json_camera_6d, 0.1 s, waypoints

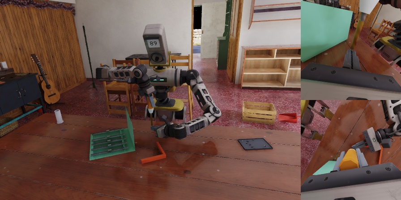R 5 23 1100, 28 84 47, 51 28 -81, 33. L 17 168 1144, -65 0 76, 72 -30 62, 2. Base. Camera 1417, -6 -93 -37
{"right": {"position": [0.005, 0.023, 1.100], "rotation": [0.814, -0.468, 0.343, 0.507, 0.284, -0.814], "gripper": 0.033}, "left": {"position": [0.017, 0.168, 1.144], "rotation": [-0.229, -0.954, -0.194, 0.721, -0.300, 0.624], "gripper": 0.002}, "base": [0.000, 0.000, 0.000]}

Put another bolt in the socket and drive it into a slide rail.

{"right": {"position": [0.005, 0.024, 1.099], "rotation": [0.814, -0.476, 0.333, 0.500, 0.282, -0.819], "gripper": 0.023}, "left": {"position": [0.017, 0.168, 1.144], "rotation": [-0.229, -0.954, -0.194, 0.721, -0.301, 0.624], "gripper": 0.000}, "base": [0.000, 0.000, 0.000]}
